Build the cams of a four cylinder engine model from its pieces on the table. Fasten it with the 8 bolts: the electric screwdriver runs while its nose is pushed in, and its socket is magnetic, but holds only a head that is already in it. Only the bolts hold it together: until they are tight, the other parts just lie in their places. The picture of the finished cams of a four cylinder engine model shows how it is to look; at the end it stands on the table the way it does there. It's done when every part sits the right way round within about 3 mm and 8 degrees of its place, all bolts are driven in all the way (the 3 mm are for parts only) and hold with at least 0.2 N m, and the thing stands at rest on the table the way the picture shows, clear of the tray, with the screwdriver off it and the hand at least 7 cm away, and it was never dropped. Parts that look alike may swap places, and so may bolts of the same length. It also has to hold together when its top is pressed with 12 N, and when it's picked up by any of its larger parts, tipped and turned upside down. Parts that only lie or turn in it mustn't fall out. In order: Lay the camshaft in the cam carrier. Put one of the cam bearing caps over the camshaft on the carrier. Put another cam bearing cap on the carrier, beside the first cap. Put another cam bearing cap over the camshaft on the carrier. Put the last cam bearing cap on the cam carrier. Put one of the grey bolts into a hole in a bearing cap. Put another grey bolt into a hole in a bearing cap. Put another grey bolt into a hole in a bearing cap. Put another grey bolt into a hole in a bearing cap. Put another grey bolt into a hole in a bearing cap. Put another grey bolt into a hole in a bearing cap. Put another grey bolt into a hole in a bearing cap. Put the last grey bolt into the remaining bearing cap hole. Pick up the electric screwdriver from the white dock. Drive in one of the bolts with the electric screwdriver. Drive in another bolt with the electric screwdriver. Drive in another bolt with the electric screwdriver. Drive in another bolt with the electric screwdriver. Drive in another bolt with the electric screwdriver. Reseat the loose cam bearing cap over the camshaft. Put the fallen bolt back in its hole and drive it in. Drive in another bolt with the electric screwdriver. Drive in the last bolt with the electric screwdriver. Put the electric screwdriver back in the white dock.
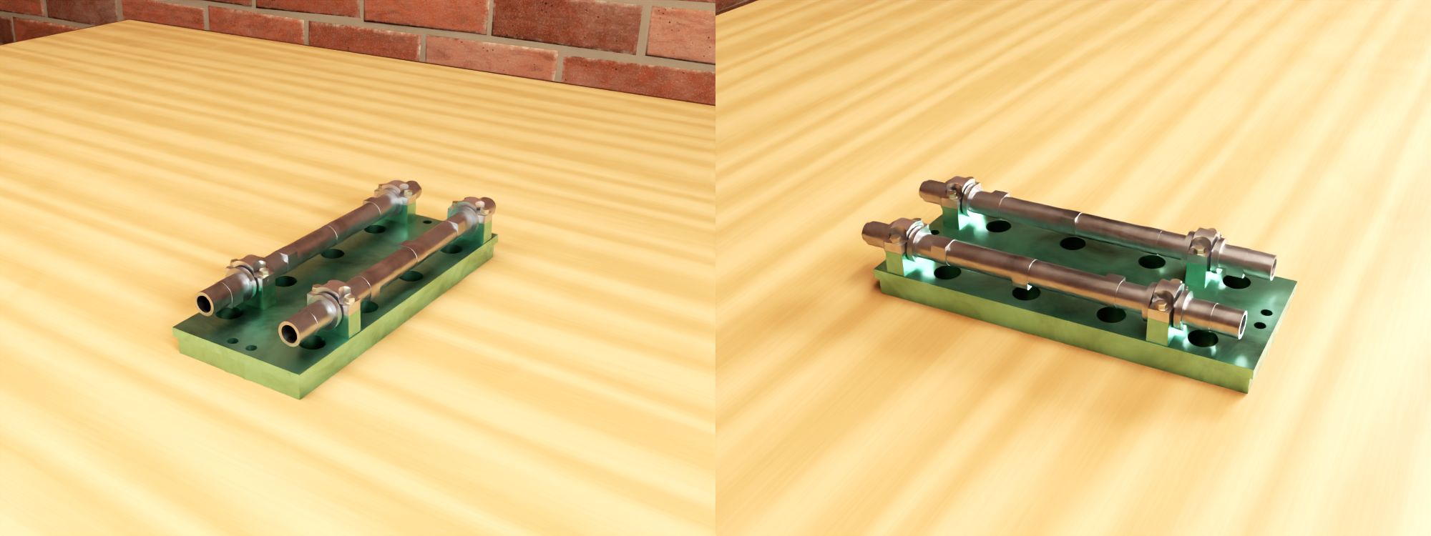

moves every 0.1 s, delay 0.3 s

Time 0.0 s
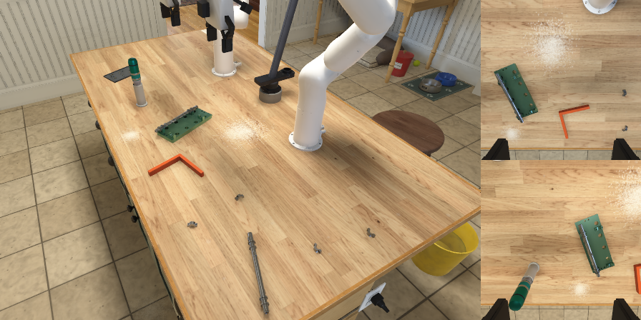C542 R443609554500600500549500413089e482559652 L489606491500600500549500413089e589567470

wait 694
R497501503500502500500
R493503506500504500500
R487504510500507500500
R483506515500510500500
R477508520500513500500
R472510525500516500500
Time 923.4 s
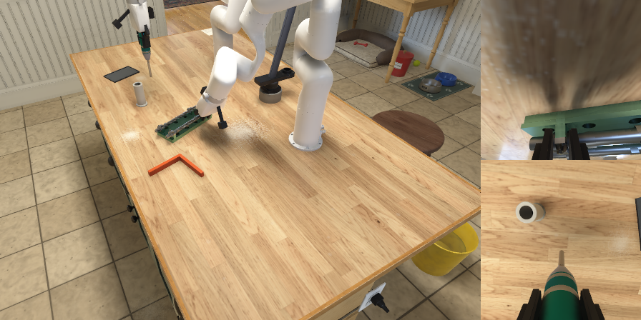C542 R406641586500600501444499583037e494559644 L470688523468583545418500442015e551560498

hold
hold
hold
hold
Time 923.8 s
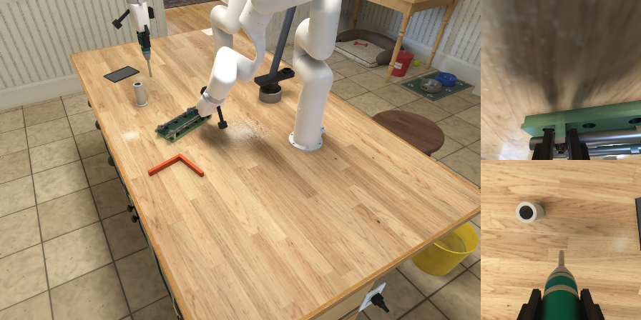C542 R406641586500600501444499583037e494559644 L470688523468583545418500442015e551560498

hold
hold
hold
hold
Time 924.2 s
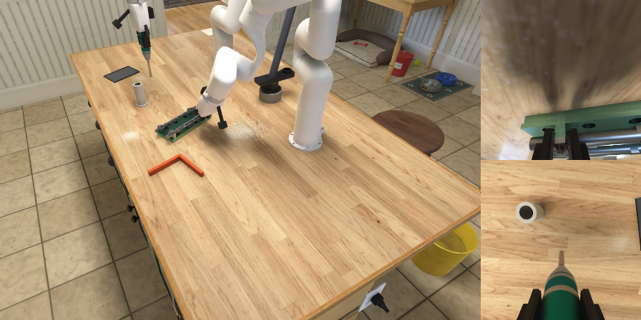C542 R406641586500600501444499583037e494559644 L470688523468583545418500442015e551560498

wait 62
R501499499 L500499500
R504498496 L500497500
R509498491500499500500 L500495499
R515498486500498500500 L500492497
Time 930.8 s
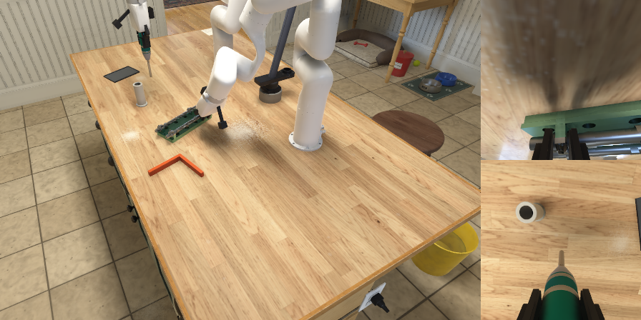C542 R406641586500600501444499583037e494559644 L470688523468583545418500442015e551560498

R520499481500497500500 L499488493499498499500
R526498475500496500500 L499485488498497499500
R530499471500496500500 L498484481497496499500
R533499469500496500500 L498483472496494498500
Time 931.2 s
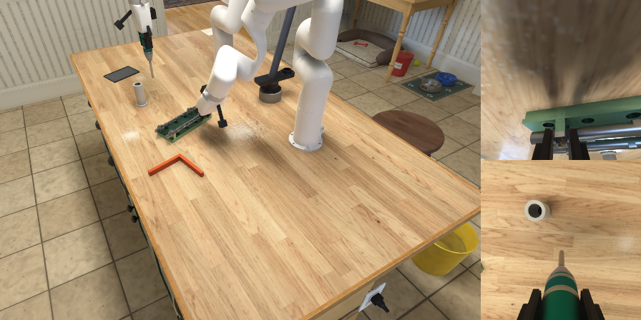C542 R409641584500600501443499582037e495559644 L470687523468583545418500442015e554559498

R534499468500496500500 L499482464496492497500
R534498468499496500500 L500482459495491497500
R535498467499496499500 L501482456494490497500
R533498468500496499500 L503483457495491496500
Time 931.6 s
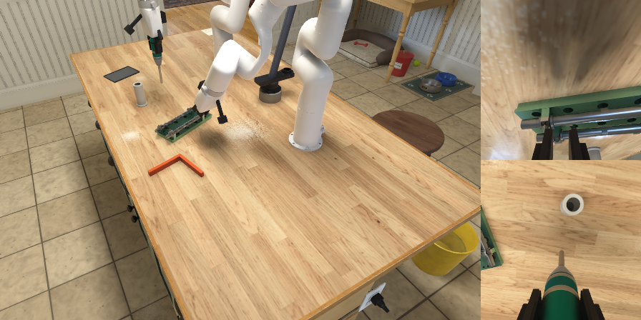C542 R422641570500600501438499578037e496559645 L469679514467586539422499437015e563558500

R532499468500496499500 L505483456495491496500
R534499467500496500500 L506481454495490496500
R534498468500496500500 L508482455495490495500
R535498468499495500500 L509482455496491494500
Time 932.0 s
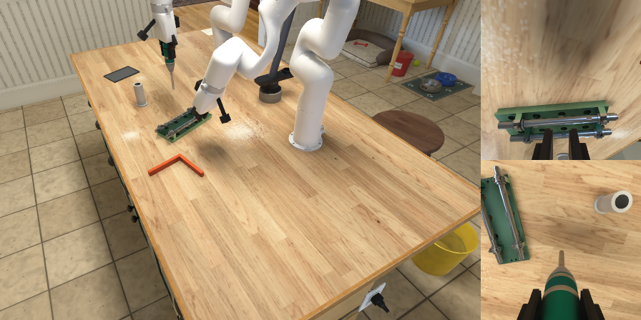C542 R437641556500600501434500575037e495559643 L469671496466590528432497427015e572559503

R534499469499496500500 L510483456496491494500
R532500470500496500500 L513484457496491494500
R528501473500496499500 L514483458497491494500
R524505477499497499500 L516481457497490494500
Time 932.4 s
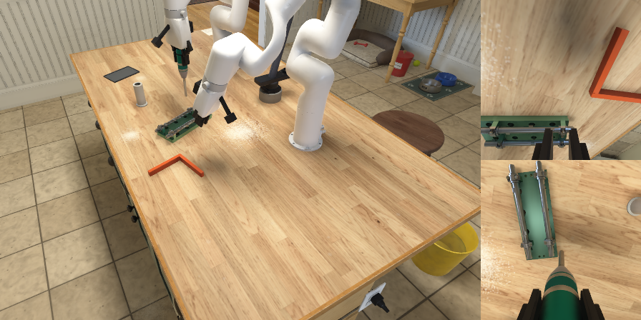C542 R452641542500600501429500570037e491559639 L472663476469594517443496418015e576560507

R518507483499498500500 L518482459497491494500
R512508489 L519482461498491494500
R506507494500499500500 L520483462498491493500
R502506498 L521483462499491493500
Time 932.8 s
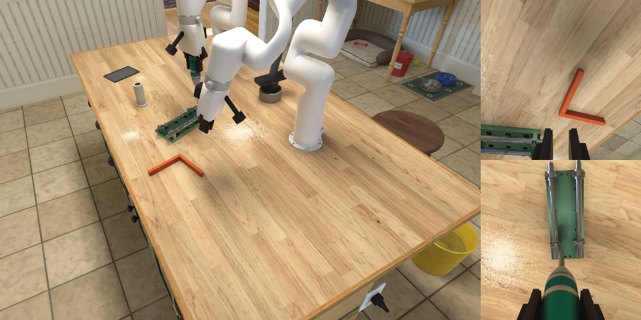C542 R464642530501600501425500566037e487559632 L479656457476597508455496411015e575560509

R501504499 L523483463499491493500
L524483464499491494500
L525483465500491494500
L527483466501491493500
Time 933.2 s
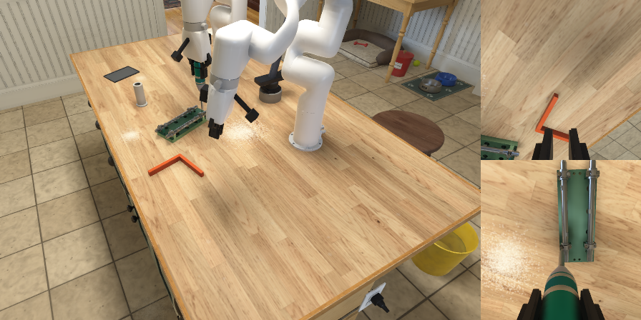C542 R468646526501600501424500565037e485559629 L488648439484599502468497405015e573560509

L525484470501492494500
L522487475501493495500
L516490482500495496500
L511493488500496497500
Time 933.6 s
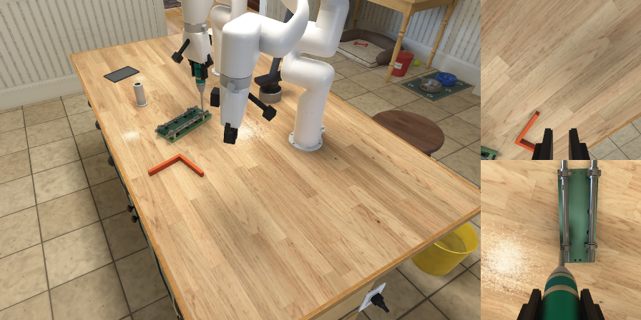C542 R468646526501600500424500565037e485559629 L499640424493600500481499402015e570559505

L506496493500498498500
L503499497
hold
hold
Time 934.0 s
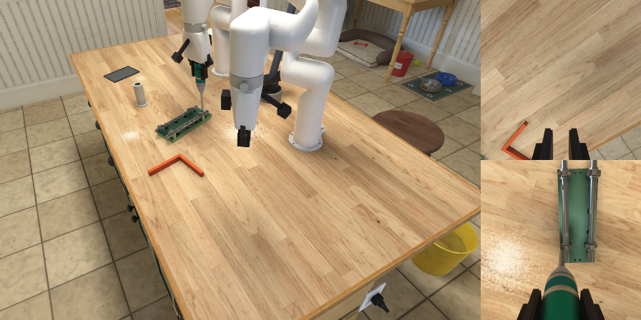C542 R468646526501600500424500565037e485559629 L506636415498600500489500401015e568559502

hold
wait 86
R499501499
R497503498
R497504499
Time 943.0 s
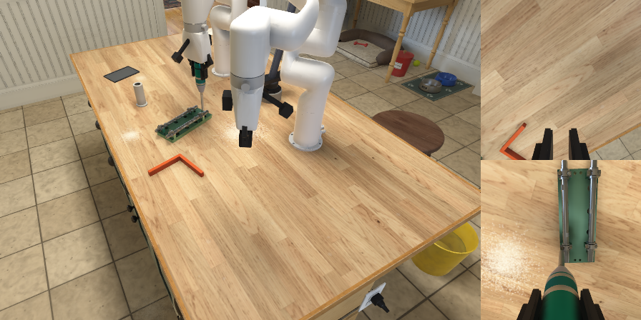C542 R468646526501600500424500565037e485559629 L507635414499600500490500400015e567559502

R499503499
R501504500
R501504500
R500502500
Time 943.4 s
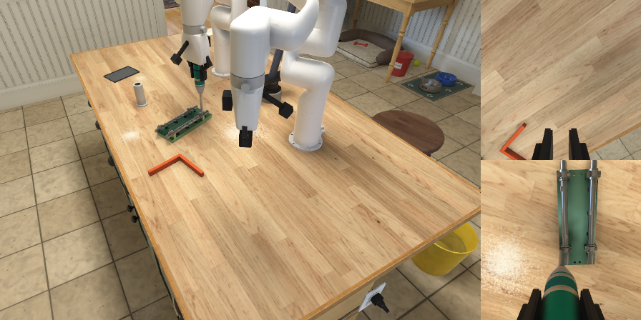C542 R467647526501600500424500565037e484559628 L507635414499600500490500400015e567559502

hold
hold
hold
hold
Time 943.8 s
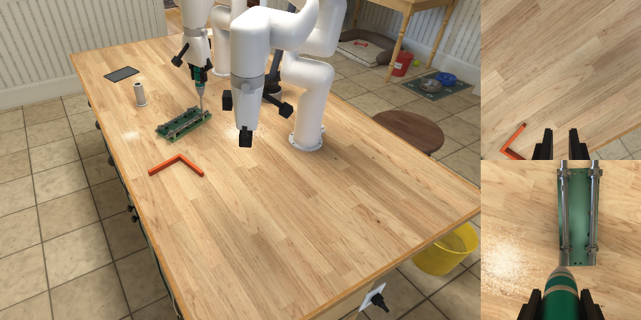C542 R467649526501600500424500565037e483559627 L507635414499600500490500400015e567559502

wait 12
R500500500
R500501500
R500502501
R500502501
R500503501
R501505501
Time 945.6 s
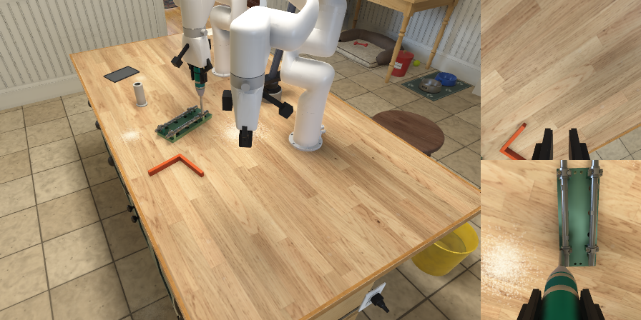C542 R467650526501600500424501565037e483559627 L507635414499600500490500400015e567559502

R501506502
R501506502
R501506502
R501506502
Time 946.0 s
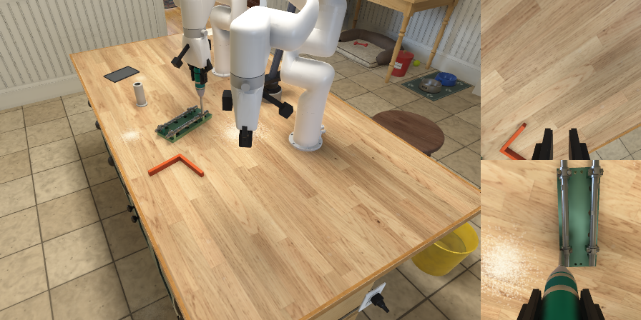C542 R467650526501600500424500565037e483559627 L507635414499600500490500400015e567559502

hold
R501506502
hold
R500506502
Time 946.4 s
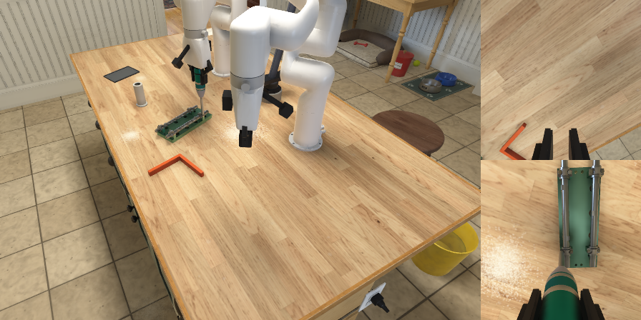C542 R467651526501600500424501565037e484559627 L507635414499600500490500400015e567559502

hold
hold
hold
R501506502
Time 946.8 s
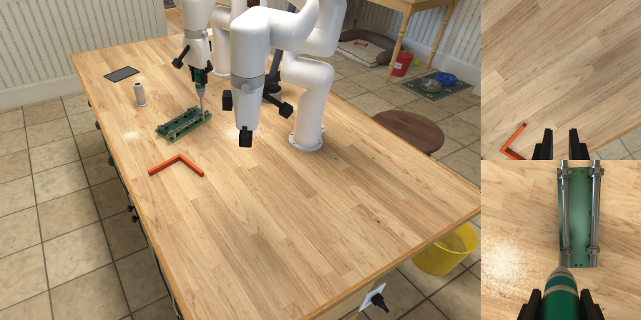C542 R467651526501600500424501565037e483559627 L507635414499600500490500400015e567559502

R501506502
hold
R500506502
hold
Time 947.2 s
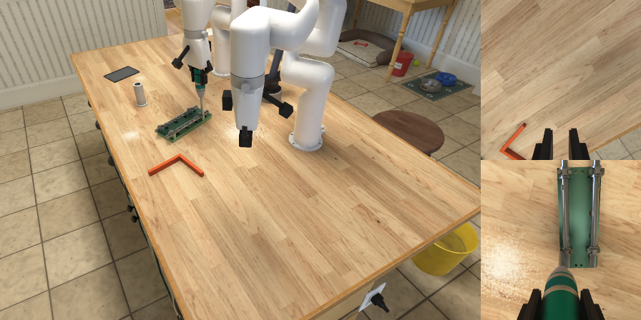C542 R467652526501600500424501565037e483559627 L507635414499600500490500400015e567559502

hold
hold
R501507502
hold
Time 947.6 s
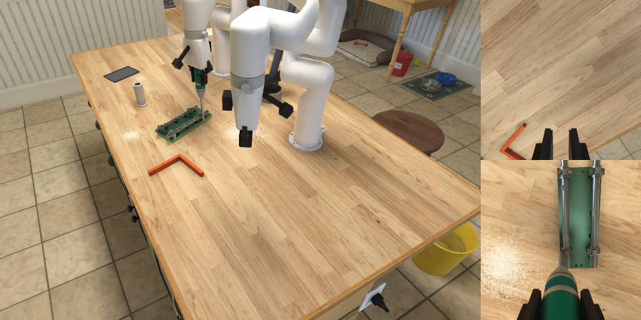C542 R467652526501600500424501565037e484559627 L507635414499600500490500400015e567559502

hold
hold
hold
hold
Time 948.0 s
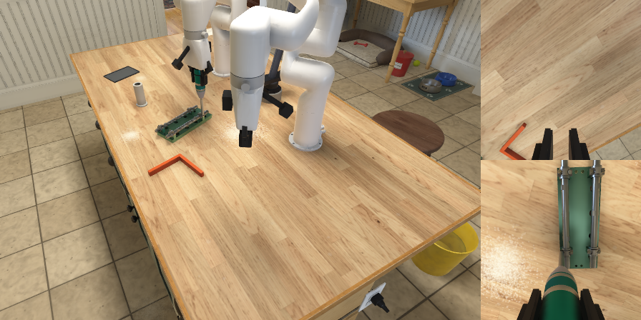C542 R467652526501600500424501565037e483559627 L507635414499600500490500400015e567559502

R500506502
hold
R500507502
hold
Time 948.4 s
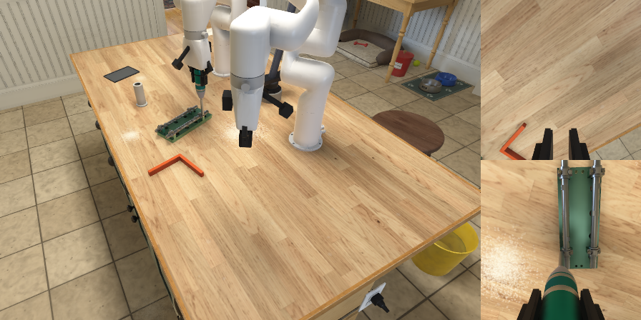C542 R467652526500600499424501565037e483559627 L507635414499600500490500400015e567559502

hold
R501506502
hold
hold
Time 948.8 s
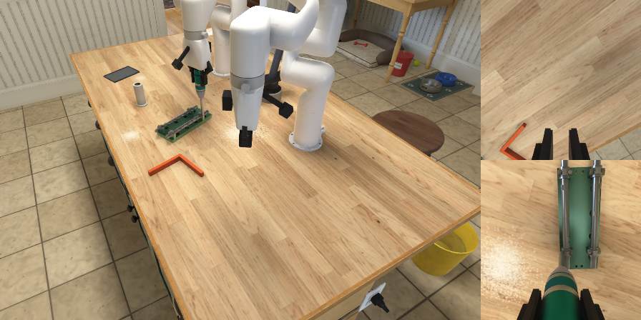C542 R467652526501600500424501565037e483559627 L507635414499600500490500400015e567559502

hold
hold
R501506503
hold
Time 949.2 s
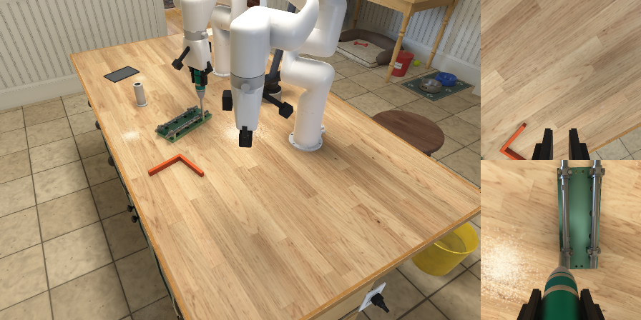C542 R467652526501600500424501565037e483559627 L507635414499600500490500400015e567559502

hold
R501507502
hold
hold
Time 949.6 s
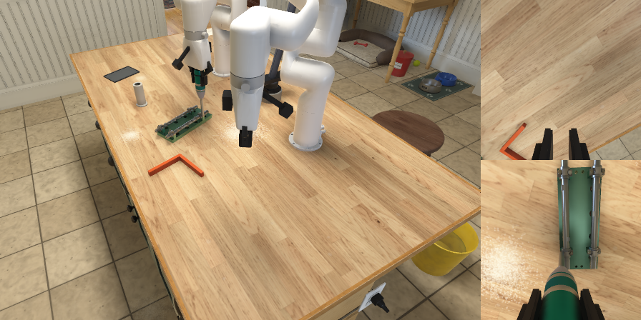C542 R467652526500600499424501565037e483559627 L507635414499600500490500400015e567559502

hold
hold
hold
R501506502
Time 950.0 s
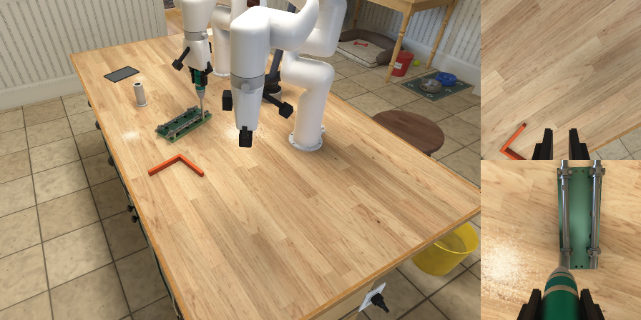C542 R467653526500600499424501565037e483559627 L507635414499600500490500400015e567559502

R500507502
hold
hold
R501506502
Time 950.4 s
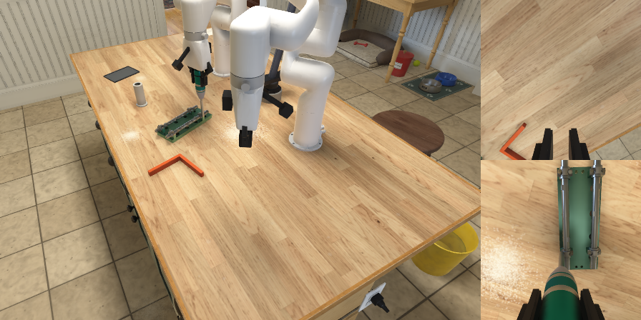C542 R467653526500600500424500565037e483559627 L507635414499600500490500400015e567559502

hold
hold
hold
hold
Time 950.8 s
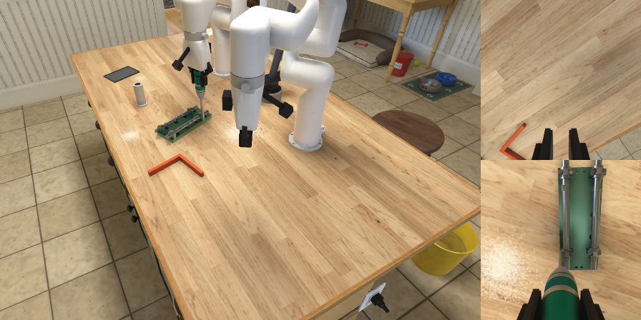C542 R467653526500600500423501564037e483559627 L507635414499600500490500400015e567559502

hold
hold
hold
hold
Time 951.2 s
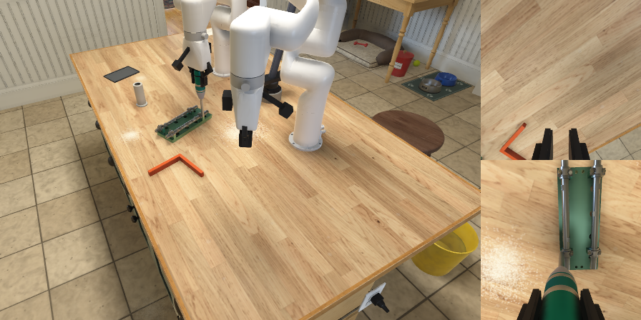C542 R467653526500600500424501565037e483559627 L507635414499600500490500400015e567559502

hold
hold
hold
hold
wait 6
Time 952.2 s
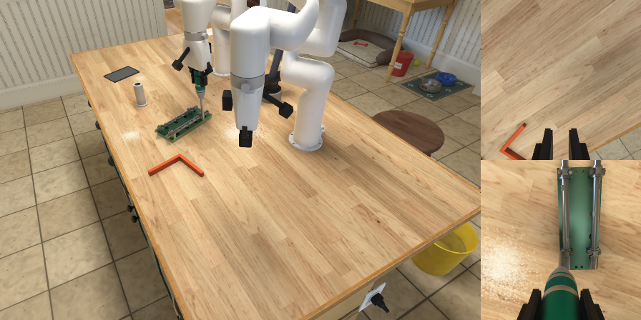C542 R467653526500600500424501565037e483559627 L507635414499600500490500400015e567559502

hold
hold
hold
hold
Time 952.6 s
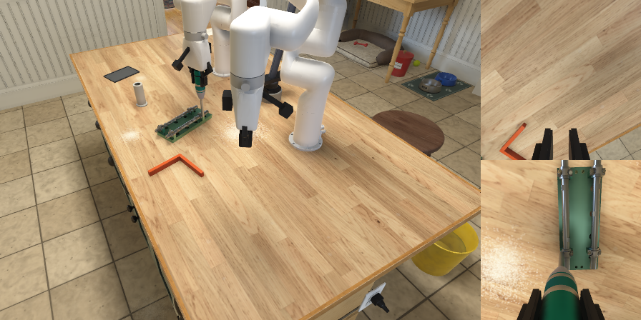C542 R467653526500600500424501565037e483559627 L507635414499600500490500400015e567559502

hold
hold
hold
hold
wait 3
